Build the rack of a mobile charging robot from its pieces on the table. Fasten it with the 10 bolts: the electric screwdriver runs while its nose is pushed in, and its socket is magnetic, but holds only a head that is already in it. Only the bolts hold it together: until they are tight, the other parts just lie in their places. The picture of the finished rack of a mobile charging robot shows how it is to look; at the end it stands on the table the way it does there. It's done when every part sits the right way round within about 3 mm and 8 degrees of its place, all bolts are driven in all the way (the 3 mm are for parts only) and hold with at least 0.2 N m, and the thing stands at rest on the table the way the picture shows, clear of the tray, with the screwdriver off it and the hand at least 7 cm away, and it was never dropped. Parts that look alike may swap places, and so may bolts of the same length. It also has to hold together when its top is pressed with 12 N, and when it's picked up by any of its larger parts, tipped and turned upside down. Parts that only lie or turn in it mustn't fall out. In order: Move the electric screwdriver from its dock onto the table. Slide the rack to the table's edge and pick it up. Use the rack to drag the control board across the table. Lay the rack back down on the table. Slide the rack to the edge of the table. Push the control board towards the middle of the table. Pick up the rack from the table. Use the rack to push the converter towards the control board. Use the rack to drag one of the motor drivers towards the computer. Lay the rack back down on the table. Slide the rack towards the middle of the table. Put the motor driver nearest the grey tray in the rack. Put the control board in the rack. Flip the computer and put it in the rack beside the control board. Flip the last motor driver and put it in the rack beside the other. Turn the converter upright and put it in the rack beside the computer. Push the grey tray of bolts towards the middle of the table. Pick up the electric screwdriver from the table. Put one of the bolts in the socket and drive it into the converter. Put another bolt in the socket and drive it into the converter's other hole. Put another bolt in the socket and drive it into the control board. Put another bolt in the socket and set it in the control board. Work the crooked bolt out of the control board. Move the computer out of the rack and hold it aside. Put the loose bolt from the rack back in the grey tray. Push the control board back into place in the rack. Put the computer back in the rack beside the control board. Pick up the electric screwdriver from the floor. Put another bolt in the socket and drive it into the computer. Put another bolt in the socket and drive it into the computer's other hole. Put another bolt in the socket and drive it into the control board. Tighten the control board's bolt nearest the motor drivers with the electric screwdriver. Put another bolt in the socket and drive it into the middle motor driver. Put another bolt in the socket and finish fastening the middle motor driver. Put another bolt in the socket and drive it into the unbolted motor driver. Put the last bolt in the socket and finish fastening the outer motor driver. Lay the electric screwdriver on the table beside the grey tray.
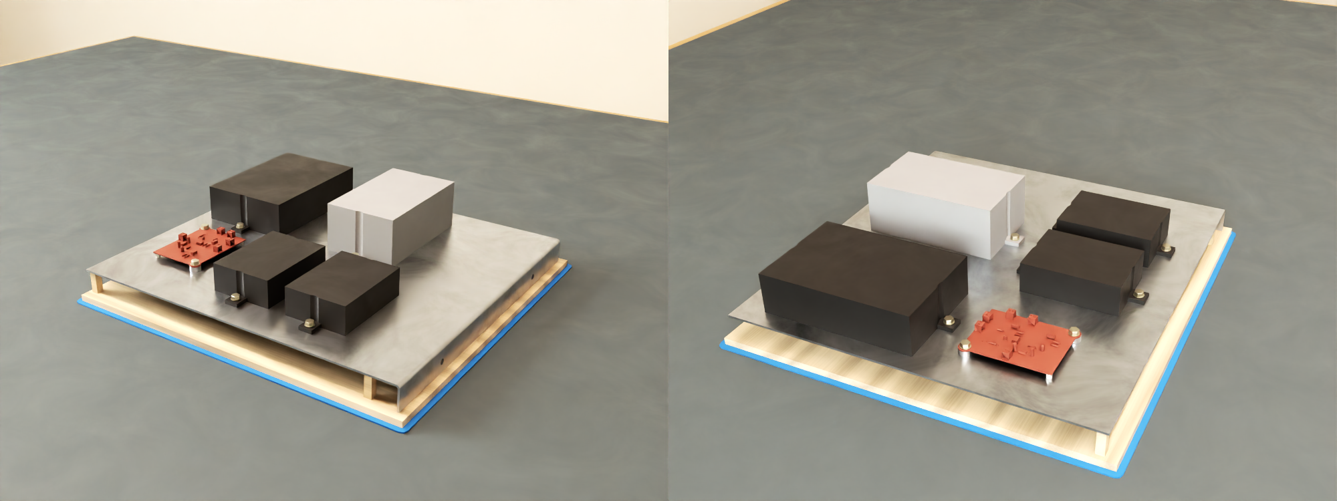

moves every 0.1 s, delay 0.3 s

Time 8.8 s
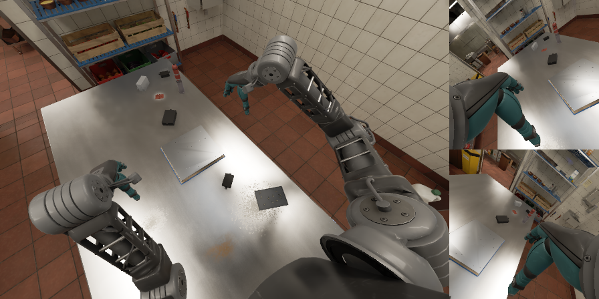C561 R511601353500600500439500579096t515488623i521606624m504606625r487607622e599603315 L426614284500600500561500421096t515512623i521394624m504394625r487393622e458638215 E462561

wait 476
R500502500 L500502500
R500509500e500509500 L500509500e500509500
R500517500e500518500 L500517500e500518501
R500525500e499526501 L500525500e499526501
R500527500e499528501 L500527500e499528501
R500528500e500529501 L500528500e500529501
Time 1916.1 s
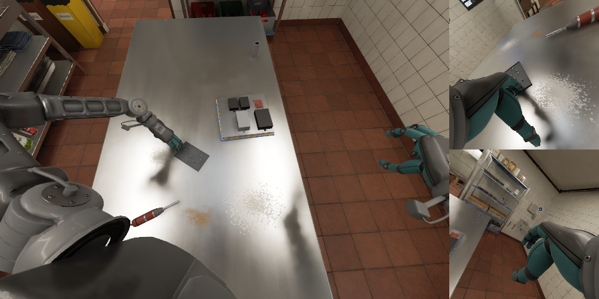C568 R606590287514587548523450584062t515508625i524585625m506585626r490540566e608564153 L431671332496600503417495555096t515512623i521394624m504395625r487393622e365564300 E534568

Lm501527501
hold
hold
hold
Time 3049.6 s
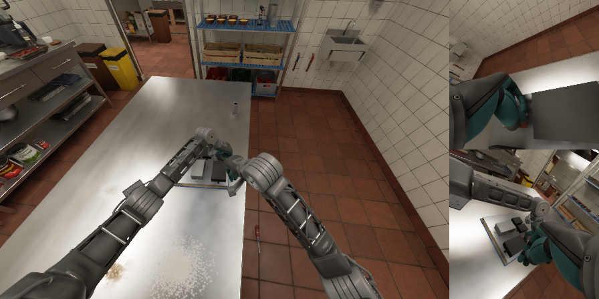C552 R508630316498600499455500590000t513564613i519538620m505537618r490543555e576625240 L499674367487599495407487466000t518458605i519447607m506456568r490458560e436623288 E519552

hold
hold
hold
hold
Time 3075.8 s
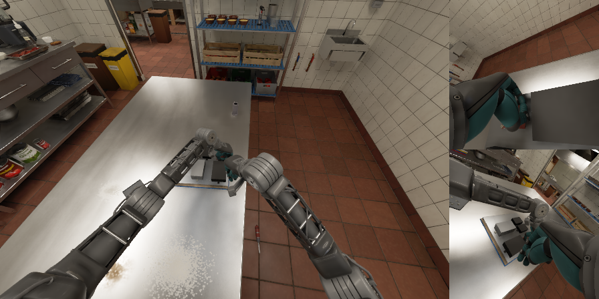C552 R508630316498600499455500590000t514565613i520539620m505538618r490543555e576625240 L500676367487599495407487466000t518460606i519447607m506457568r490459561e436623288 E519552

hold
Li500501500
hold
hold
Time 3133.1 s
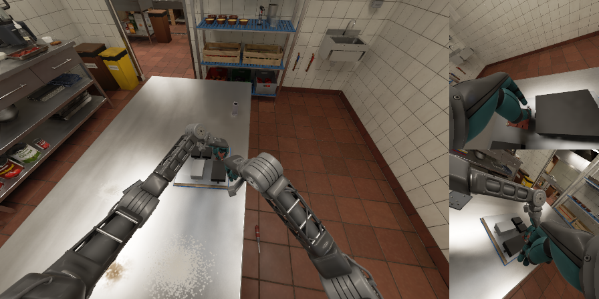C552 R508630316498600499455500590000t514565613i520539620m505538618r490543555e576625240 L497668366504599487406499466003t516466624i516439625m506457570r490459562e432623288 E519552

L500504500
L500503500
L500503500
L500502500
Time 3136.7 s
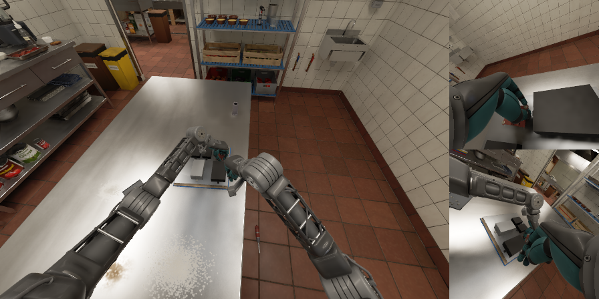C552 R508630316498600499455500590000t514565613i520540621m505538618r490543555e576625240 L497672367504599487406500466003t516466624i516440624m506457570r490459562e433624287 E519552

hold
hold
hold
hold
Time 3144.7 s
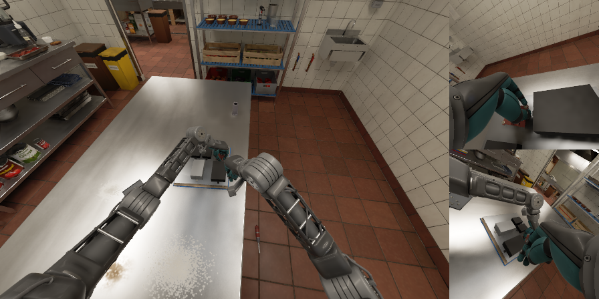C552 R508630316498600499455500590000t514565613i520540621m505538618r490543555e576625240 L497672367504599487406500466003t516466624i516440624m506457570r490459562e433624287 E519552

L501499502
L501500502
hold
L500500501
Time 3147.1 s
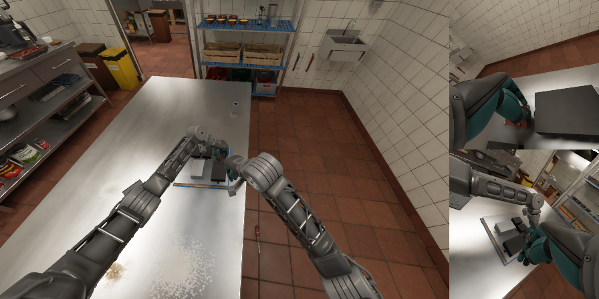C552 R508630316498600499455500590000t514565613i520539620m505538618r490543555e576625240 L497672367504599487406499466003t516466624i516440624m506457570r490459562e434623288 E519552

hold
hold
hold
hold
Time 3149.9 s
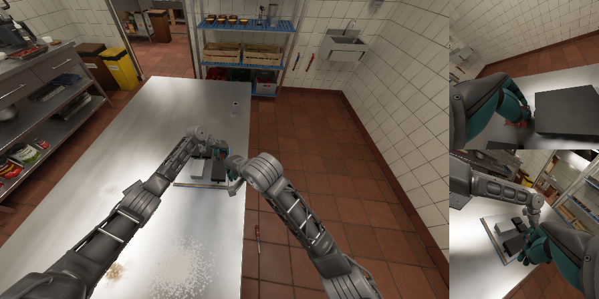C552 R508630316498600499455500590000t514565613i520539620m505538618r490543555e576625240 L497672367504599487406499466003t516466624i516440624m506457570r490459562e434623288 E519552

hold
hold
hold
hold
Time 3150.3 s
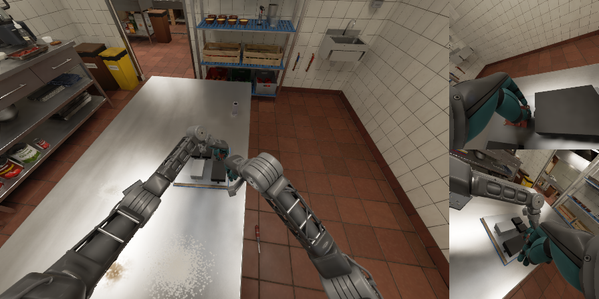C552 R508630316498600499455500590000t514565613i520539620m505538618r490543555e576625240 L497671367504599487406499466003t516466624i516440624m506457570r490459562e434623288 E519552

hold
hold
hold
hold
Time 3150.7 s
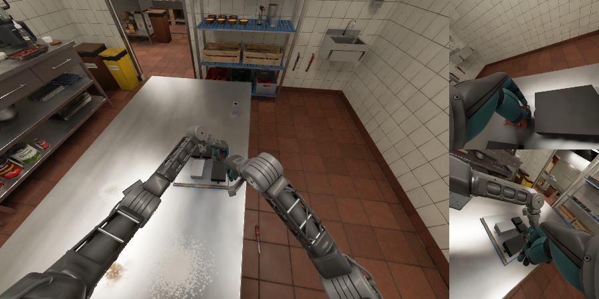C552 R508630316498600499455500590000t514565613i520540620m505538618r490543555e576625240 L497672367504599487406499466003t516466624i516440624m506457570r490459562e434623288 E519552

hold
hold
hold
hold
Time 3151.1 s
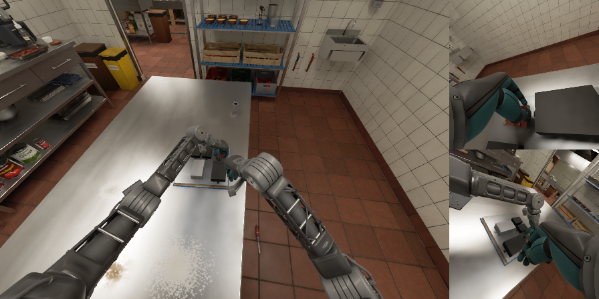C552 R508630316498600499455500590000t514565613i520539620m505538618r490543555e576625240 L497672367504599487406499466003t516466624i516440624m506457570r490459562e434623288 E519552

hold
hold
hold
hold
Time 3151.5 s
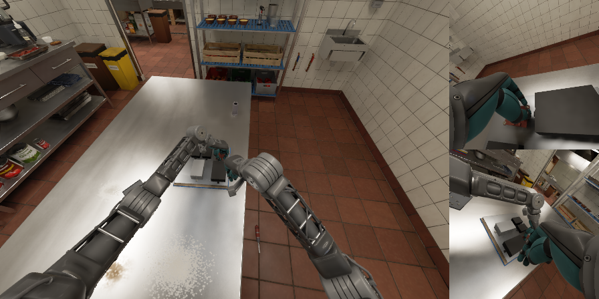C552 R508630316498600499455500590000t514565613i520539620m505538618r490543555e576625240 L497672367504599487406499466003t516466624i516440624m506457570r490459562e434623288 E519552

hold
hold
hold
hold
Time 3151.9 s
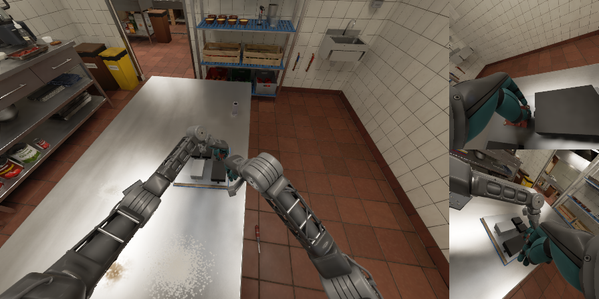C552 R508630316498600499455500590000t514565613i520539620m505538618r490543555e576625240 L497671367504599487406499466003t516466624i516440624m506457570r490459562e434623288 E519552

hold
hold
hold
hold
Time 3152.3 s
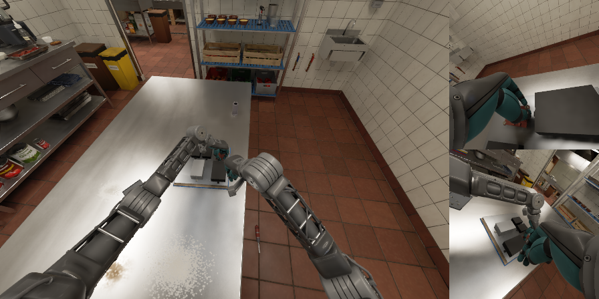C552 R508630316498600499455500590000t514565613i520539620m505538618r490543555e576625240 L497672367504599487406499466003t516466624i516440624m506457570r490459562e434623288 E519552

hold
hold
hold
hold
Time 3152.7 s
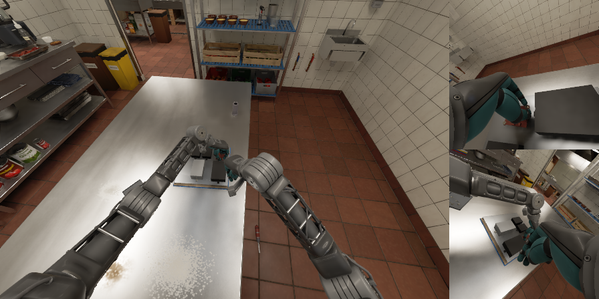C552 R508630316498600499455500590000t514565613i520539620m505538618r490543555e576625240 L497672367504599487406499466003t516466624i516440624m506457570r490459562e434623288 E519552

hold
hold
hold
hold
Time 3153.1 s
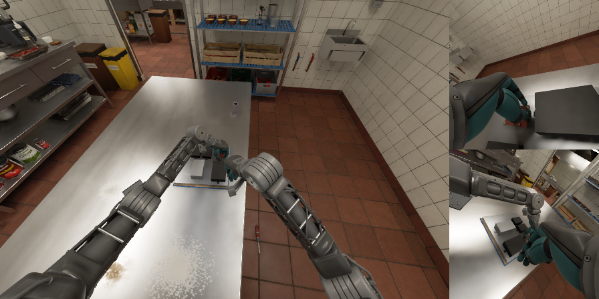C552 R508630316498600499455500590000t514565613i520539620m505538618r490543555e576625240 L497672367504599487406499466003t516466624i516440624m506457570r490459562e434623288 E519552

hold
hold
hold
hold
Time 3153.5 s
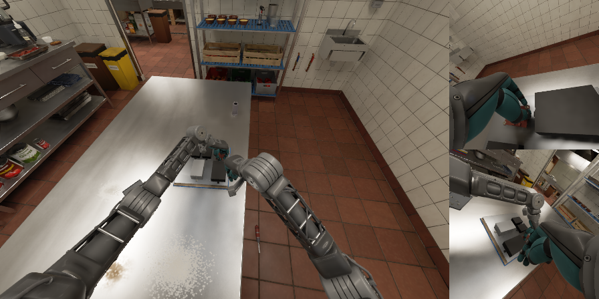C552 R508630316498600499455500590000t514565613i520539620m505538618r490543555e576625240 L497671367504599487406499466003t516466624i516440624m506457570r490459562e434623288 E519552

hold
hold
hold
hold
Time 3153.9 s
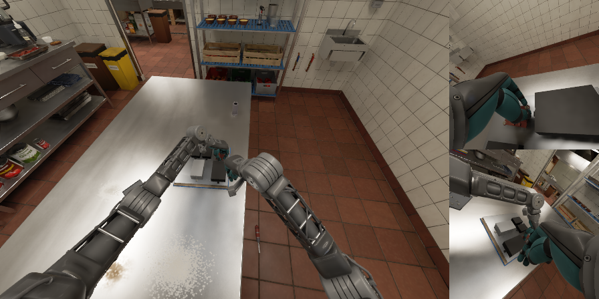C552 R508630316498600499455500590000t514565613i520539620m505538618r490543555e576625240 L497672367504599487406499466003t516466624i516440624m506457570r490459562e434623288 E519552

hold
hold
hold
hold
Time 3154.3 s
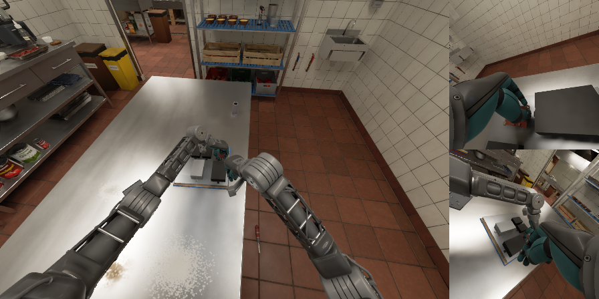C552 R508630316498600499455500590000t514565613i520539620m505538618r490543555e576625240 L497672367504599487406499466003t516466624i516440624m506457570r490459562e434623288 E519552

hold
hold
hold
hold
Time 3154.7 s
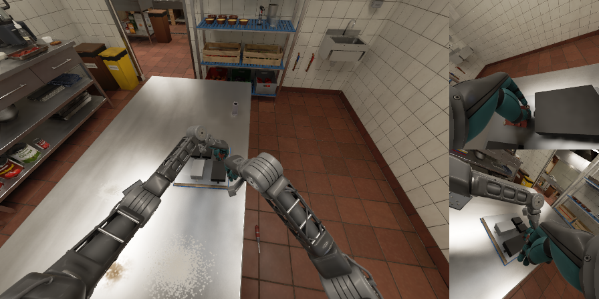C552 R508630316498600499455500590000t514565613i520539620m505538618r490543555e576625240 L497672367504599487406499466003t516466624i516440624m506457570r490459562e434623288 E519552

hold
hold
hold
hold
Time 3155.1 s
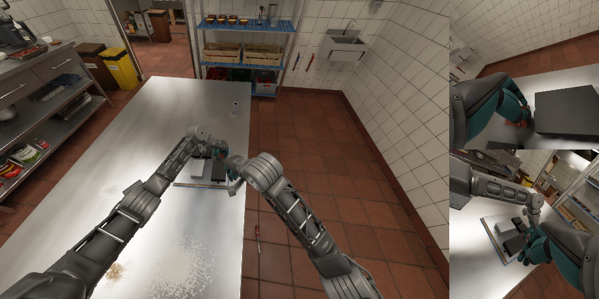C552 R508630316498600499455500590000t514565613i520539620m505538618r490543555e576625240 L497672367504599487406499466003t516466624i516440624m506457570r490459562e434623288 E519552

hold
hold
hold
hold
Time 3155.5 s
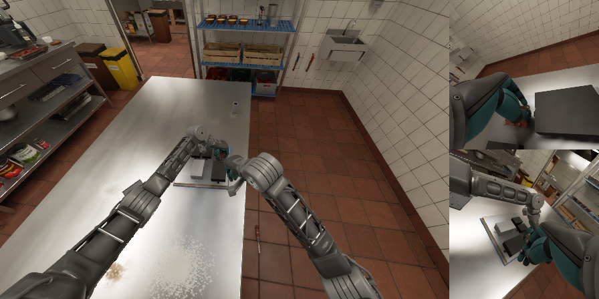C552 R508630316498600499455500590000t514565613i520539620m505538618r490543555e576625240 L497672367504599487406500466003t516466624i516440624m506457570r490459562e434623288 E519552

hold
hold
hold
hold
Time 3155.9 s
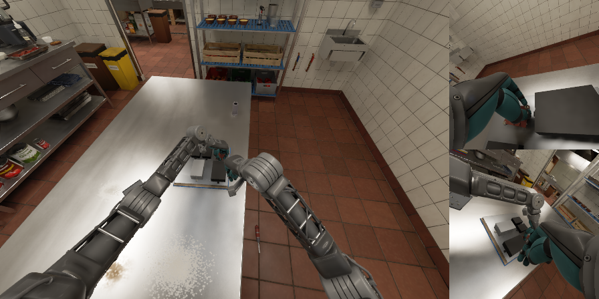C552 R508630316498600499455500590000t514565613i520539620m505537618r490543555e576625240 L498671367504599487406500466002t516466624i516440624m506457570r490459562e434623288 E519552

hold
hold
hold
hold
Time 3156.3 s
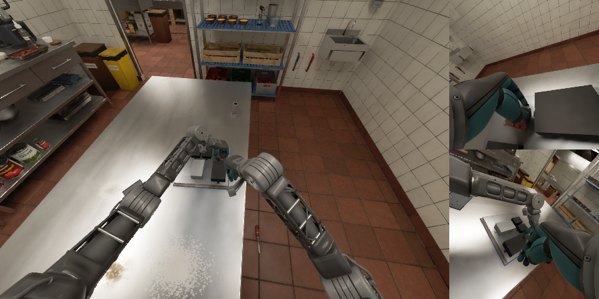C553 R508630316498600499455500590000t514565613i520539620m505537618r490543555e576625240 L498672367504599487406499466002t516466624i516440624m506457570r490459562e434623288 E519552

hold
hold
hold
hold
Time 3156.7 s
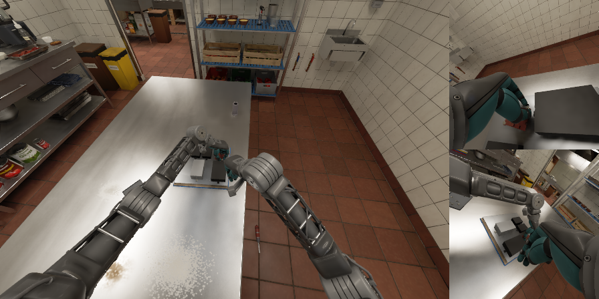C553 R508630316498600499455500590000t514565613i520539620m505537618r490543555e576625240 L497672367504599487406499466002t516466624i516440624m506457570r490459562e434623288 E519552

hold
hold
hold
hold
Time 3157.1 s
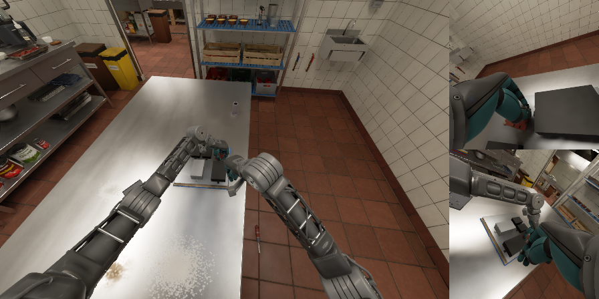C553 R508630316498600499455500590000t514565613i520539620m505537618r490543555e576625240 L497672367504599487406499466002t516466624i516440624m506457570r490459562e434623288 E519552

hold
hold
hold
hold
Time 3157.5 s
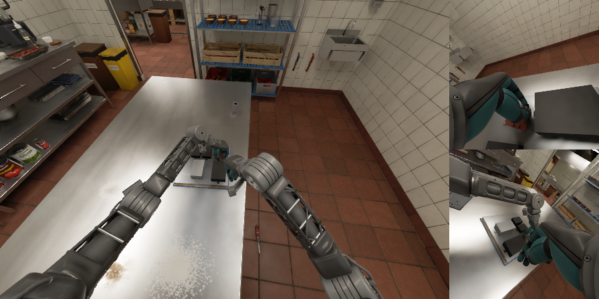C553 R508630316498600499455500590000t514565613i520539620m505537618r490543555e576625240 L497672367504599487406499466002t516466624i516440624m506457570r490459562e434623288 E519552

hold
hold
hold
hold
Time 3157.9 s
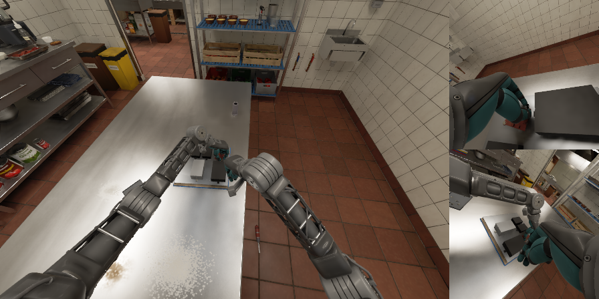C553 R508630316498600499455500590000t514565613i520539620m505537618r490543555e576625240 L497672367504599487406499466002t516466624i516440624m506457570r490459562e434623288 E519552

hold
hold
hold
hold
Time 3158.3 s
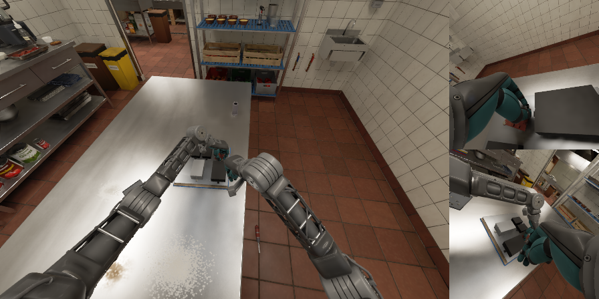C553 R508630316498600499455500590000t514565613i520539620m505537618r490543555e576625240 L497672367504599487406499466002t516466624i516440624m506457570r490459562e434623288 E519552

hold
hold
hold
hold
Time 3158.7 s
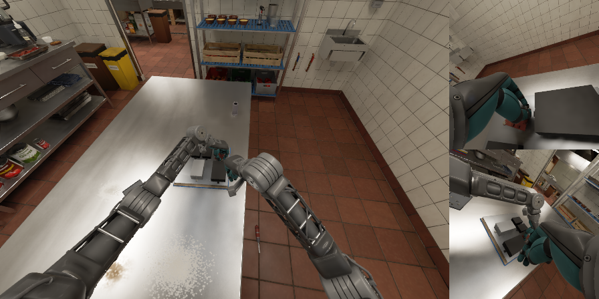C553 R508630316498600499455500590000t514565613i520539620m505537618r490543555e576625240 L498672367504599487406499466002t516466624i516440624m506457570r490459562e434623288 E519552

hold
hold
hold
hold
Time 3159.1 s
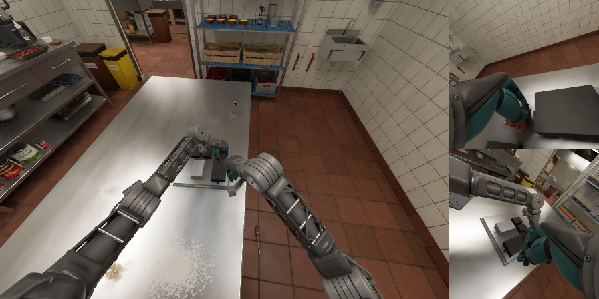C553 R508630316498600499455500590000t514565613i520539620m505537618r490543555e576625240 L497672367504599487406499466002t516466624i516440624m506457570r490459562e434623288 E519552

hold
hold
hold
hold
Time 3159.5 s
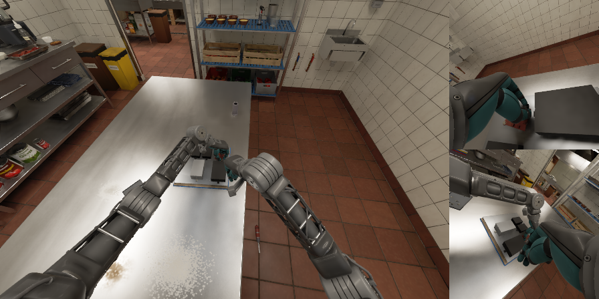C553 R508630316498600499455500590000t514565613i520539620m505537618r490543555e576625240 L498672367504599487406499466002t516466624i516440624m506457570r490459562e434623288 E519552

hold
hold
hold
hold
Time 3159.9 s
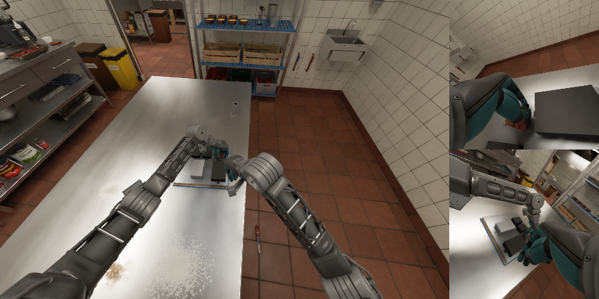C553 R508630316498600499455500590000t514565613i520539620m505537618r490543555e576625240 L497672367504599487406499466002t516466624i516440624m506457570r490459562e434623288 E519552

hold
hold
hold
hold
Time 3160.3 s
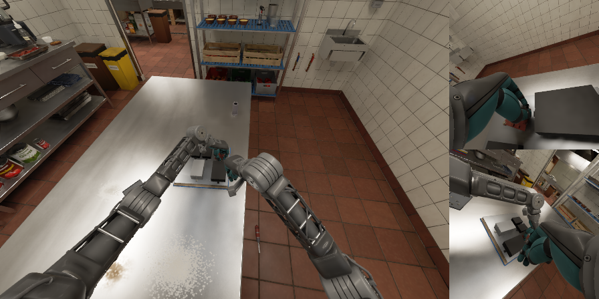C553 R508630316498600499455500590000t514565613i520539620m505537618r490543555e576625240 L497672367504599487406499466002t516466624i516440624m506457570r490459562e434623288 E519552

hold
hold
hold
hold
